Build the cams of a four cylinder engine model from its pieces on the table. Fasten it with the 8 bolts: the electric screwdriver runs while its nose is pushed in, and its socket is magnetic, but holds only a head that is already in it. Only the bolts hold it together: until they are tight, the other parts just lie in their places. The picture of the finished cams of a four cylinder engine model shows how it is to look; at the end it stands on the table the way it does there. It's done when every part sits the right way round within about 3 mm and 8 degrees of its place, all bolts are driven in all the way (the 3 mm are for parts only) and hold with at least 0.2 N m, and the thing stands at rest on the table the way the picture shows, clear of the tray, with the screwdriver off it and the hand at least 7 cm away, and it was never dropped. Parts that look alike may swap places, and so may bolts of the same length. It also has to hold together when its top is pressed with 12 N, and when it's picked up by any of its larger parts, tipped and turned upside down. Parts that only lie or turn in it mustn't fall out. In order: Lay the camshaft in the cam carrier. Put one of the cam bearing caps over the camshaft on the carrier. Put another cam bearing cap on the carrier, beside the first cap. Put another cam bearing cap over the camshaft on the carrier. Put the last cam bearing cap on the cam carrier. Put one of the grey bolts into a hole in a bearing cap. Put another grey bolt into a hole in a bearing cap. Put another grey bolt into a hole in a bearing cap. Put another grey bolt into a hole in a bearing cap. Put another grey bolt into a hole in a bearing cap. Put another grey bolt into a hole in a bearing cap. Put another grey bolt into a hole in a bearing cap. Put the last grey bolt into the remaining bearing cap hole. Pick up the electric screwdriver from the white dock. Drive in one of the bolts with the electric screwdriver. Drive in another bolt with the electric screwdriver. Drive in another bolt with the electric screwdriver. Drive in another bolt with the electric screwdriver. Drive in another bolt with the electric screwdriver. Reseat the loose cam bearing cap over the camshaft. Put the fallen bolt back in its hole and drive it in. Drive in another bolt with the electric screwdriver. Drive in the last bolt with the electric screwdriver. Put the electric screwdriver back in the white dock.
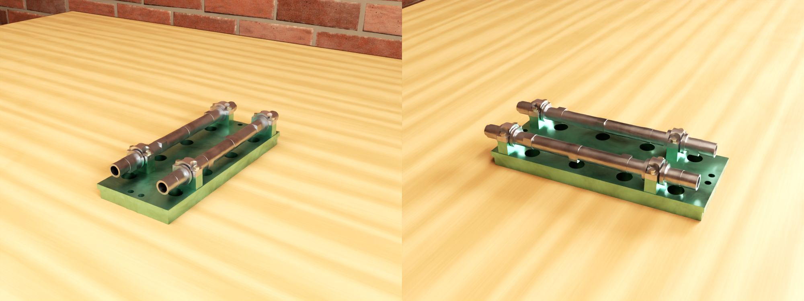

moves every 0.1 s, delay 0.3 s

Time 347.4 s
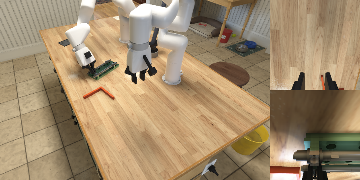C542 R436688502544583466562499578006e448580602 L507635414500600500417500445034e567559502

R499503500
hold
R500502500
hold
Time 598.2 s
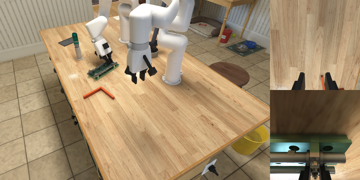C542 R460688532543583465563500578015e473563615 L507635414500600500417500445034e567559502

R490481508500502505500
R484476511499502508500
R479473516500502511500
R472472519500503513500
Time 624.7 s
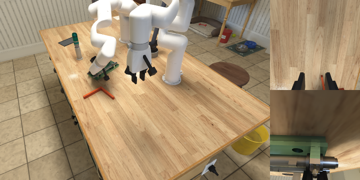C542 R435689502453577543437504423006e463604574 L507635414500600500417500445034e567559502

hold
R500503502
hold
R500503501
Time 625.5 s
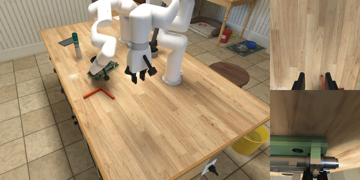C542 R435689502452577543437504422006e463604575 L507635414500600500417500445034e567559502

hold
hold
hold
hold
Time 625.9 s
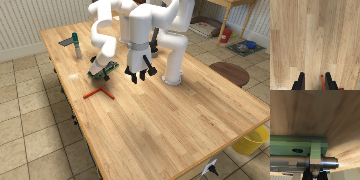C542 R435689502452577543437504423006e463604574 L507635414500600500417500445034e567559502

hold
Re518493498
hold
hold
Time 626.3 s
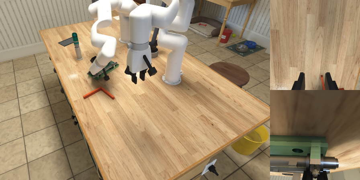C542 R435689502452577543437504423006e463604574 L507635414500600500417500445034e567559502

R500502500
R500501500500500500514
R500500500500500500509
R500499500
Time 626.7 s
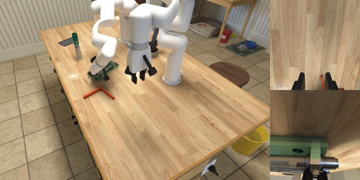C542 R435689502452577543437504423006e468602574 L507635414500600500417500445034e567559502

hold
hold
hold
hold
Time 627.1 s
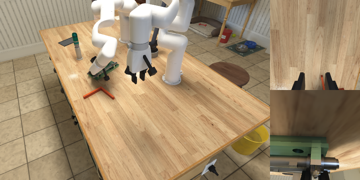C542 R435689502452576543437505423011e468602574 L507635414500600500417500445034e567559502

hold
hold
hold
hold
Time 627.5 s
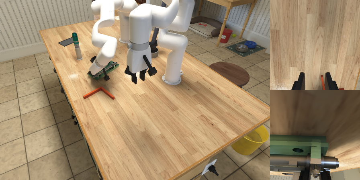C542 R435689502452577543437505423015e468602574 L507635414500600500417500445034e567559502

hold
hold
hold
hold
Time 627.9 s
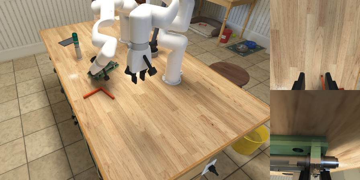C542 R435689502452577543437504423015e468602574 L507635414500600500417500445034e567559502

hold
hold
hold
hold
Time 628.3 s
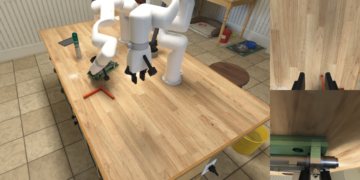C542 R435689502452577543437504423015e468602574 L507635414500600500417500445034e567559502

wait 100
R500498500
R500496500
R499493501
R499490503499500499504
R496485507498502498500
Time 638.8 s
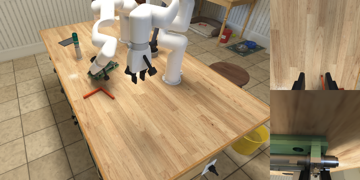C542 R435688502452577543437504423015e468602574 L507635414500600500417500445034e567559502

R492480512497504498510
R487478519495506497500
R485475524493508495507
R482474528492510494500
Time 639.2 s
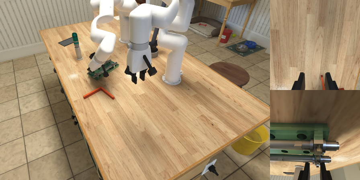C542 R433683504454578542436504424022e467597576 L507635414500600500417500445034e567559502

R481474531491510493509
R478473533491511493500
R478472533491511493508
R480473534490511493500
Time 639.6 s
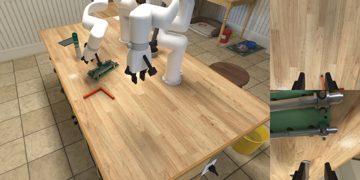C542 R428674514463584539428501430033e463583588 L507635414500600500417500445034e567559502

R479472533490512494508
R478473533490512494500
R478473533490511494504
R477472532490511495500
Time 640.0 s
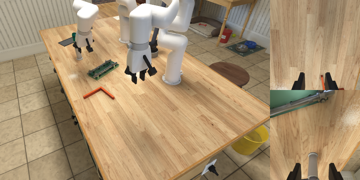C542 R418660530478593530417498445049e462570606 L507635414500600500417500445034e567559502

R478472532490512495500
R479474532491512495500
R479476532491511495500
R482481528491509496500
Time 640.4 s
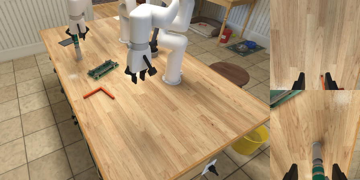C542 R409648545489598517408497460057e469562621 L507635414500600500417500445034e567559502

R485488523492508496500
R491496516495506497500
R492501512497505498500
R496505506
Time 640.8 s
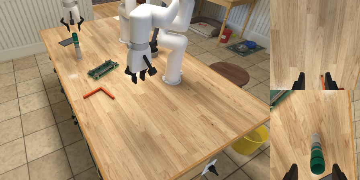C542 R401639558497600505403499475057e475560630 L507635414500600500417500445034e567559502

R498506503
R500504500
hold
hold
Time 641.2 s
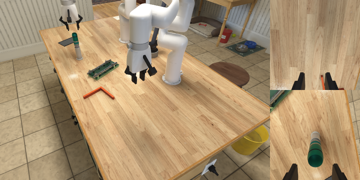C542 R398639562500600501402500480057e477559632 L507635414500600500417500445034e567559502

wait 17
R500502500
R500505500
R500510500
R500514500499500500500
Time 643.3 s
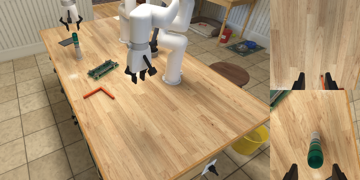C542 R398640562500600501402500480057e476559631 L507635414500600500417500445034e567559502

R500518500
R500520500
R500520500
R500520499
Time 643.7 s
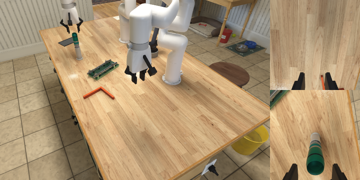C542 R398645562500600500402500480057e476559631 L507635414500600500417500445034e567559502

R500518500
R500516500
R500512500
R500509500
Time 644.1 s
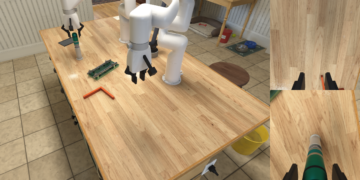C542 R398654562501600500402501480057e474560630 L507635414500600500417500445034e567559502

R500505500
R500504500
hold
hold
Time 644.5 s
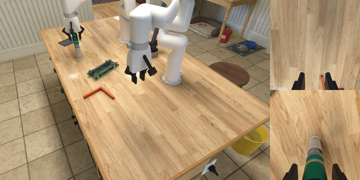C542 R398659562500600500402500480057e472560629 L507635414500600500417500445034e567559502

R501500500500500500460
R501500500500500500460
R500500500500500500460
R500499500500500500460
R500499500500500500460
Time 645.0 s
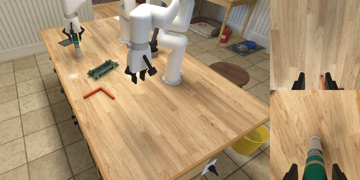C542 R398660562500600500402500480057e472560629 L507635414500600500417500445034e567559502

R500500500500500500463
hold
hold
hold
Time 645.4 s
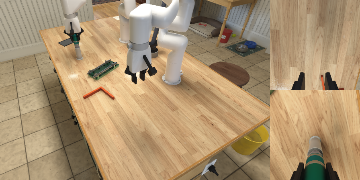C542 R398660562500600500402500480037e472560629 L507635414500600500417500445034e567559502

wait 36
R500497500
R500494500
R500487500
R499482500
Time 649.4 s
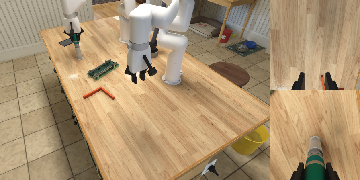C542 R398660562500600500402500480037e472560629 L507635414500600500417500445034e567559502

R499475500
R499473500
R498470499
R499471500
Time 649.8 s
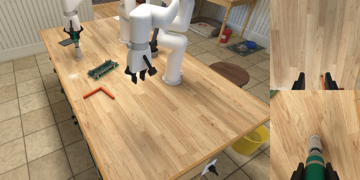C542 R398655562500600500402500480037e473560630 L507635414500600500417500445034e567559502

R499469499
R501470499
R507473498500499500500
R512474495500498500500
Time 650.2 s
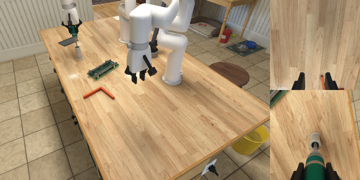C542 R398643562500600500402500480037e476559631 L507635414500600500417500445034e567559502

R520480490500497500500
R528485488500496500500
R537489484500494500500
R543496483501494500500
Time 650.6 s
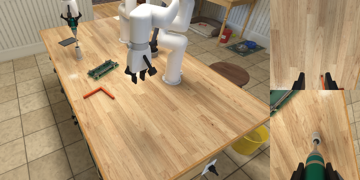C542 R400631561500600499402500479037e479559633 L507635414500600500417500445034e567559502

R546503481501493500500
R545504481500493500500
R545509483500494499500
R543513483500494500500
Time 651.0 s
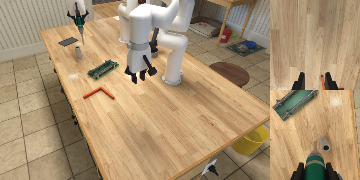C542 R416628554500600500404500472037e485558635 L507635414500600500417500445034e567559502

R542516484500494500500
R538518485500494500500
R530520488499495500500
R525521490499496499500
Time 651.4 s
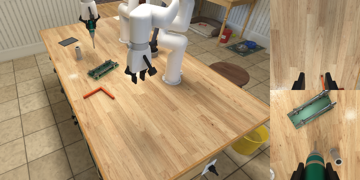C542 R435632546500600500407500462037e490558637 L507635414500600500417500445034e567559502

R515517494
R509514496500499500500
R503510499
R501506500
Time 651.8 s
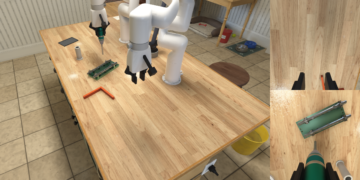C542 R449641540500600500411500455037e491559637 L507635414500600500417500445034e567559502

hold
hold
hold
hold
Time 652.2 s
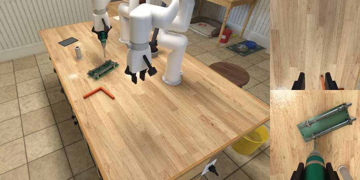C542 R451646539500600500411500454037e490559636 L507635414500600500417500445034e567559502

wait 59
R501500499
R502502498
R502504498
R501504499
R500503500
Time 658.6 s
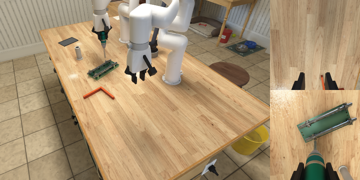C542 R452646539500600500411500455037e490559636 L507635414500600500417500445034e567559502

R500502500
R500503500
R500503500
R500503500
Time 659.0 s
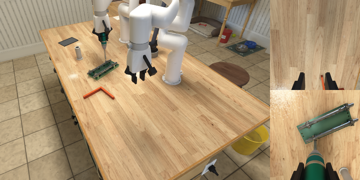C542 R452648539500600500411500454037e489559635 L507635414500600500417500445034e567559502

R500502500
R500502501
R500503501
R501505502
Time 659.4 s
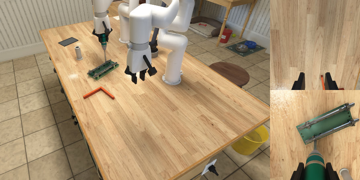C542 R452650539500600500411500454037e489559635 L507635414500600500417500445034e567559502

R501506502
R501506502
R501506502
R501507502
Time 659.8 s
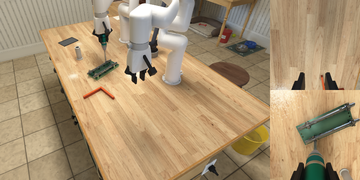C542 R452650539500600500411500454037e489559635 L507635414500600500417500445034e567559502

R500508502
hold
hold
hold
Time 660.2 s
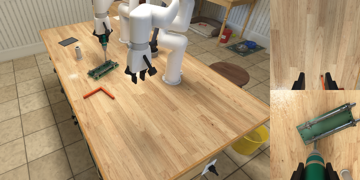C542 R452651539500600499411500454037e489559635 L507635414500600500417500445034e567559502

hold
hold
hold
R500506502
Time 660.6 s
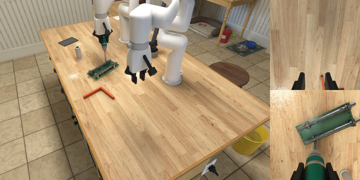C542 R452652539500600499411499454037e489559635 L507635414500600500417500445034e567559502

hold
hold
R501506502
hold
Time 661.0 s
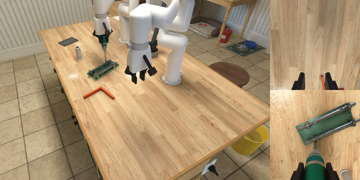C542 R452652539500600499411499454037e489559635 L507635414500600500417500445034e567559502

hold
hold
hold
hold
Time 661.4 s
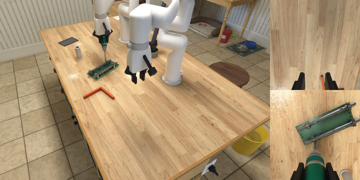C542 R452652539500600499411500454037e489559635 L507635414500600500417500445034e567559502

R501506502
hold
hold
R500506502
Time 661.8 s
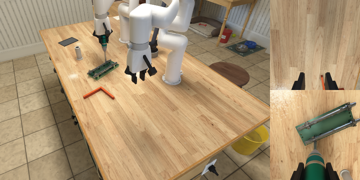C542 R452652539500600499411499454037e489559635 L507635414500600500417500445034e567559502

hold
hold
hold
R501506502
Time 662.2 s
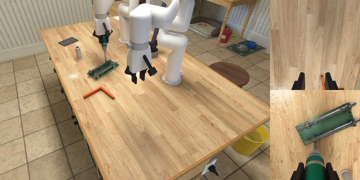C542 R452652539500600499411499454037e489559634 L507635414500600500417500445034e567559502

hold
hold
hold
R501506502
